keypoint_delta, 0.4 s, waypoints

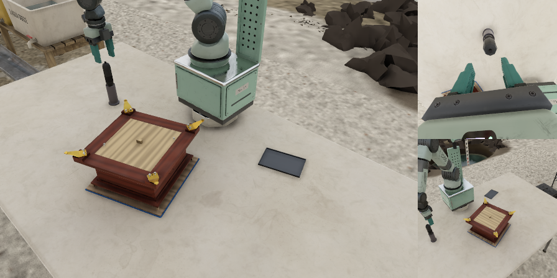R -408 591 1210, 3 100 -1, 60 -1 80, 56. Camera 1583, 0 64 77, 100 0 0

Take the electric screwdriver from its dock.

R495509521486498507499500497
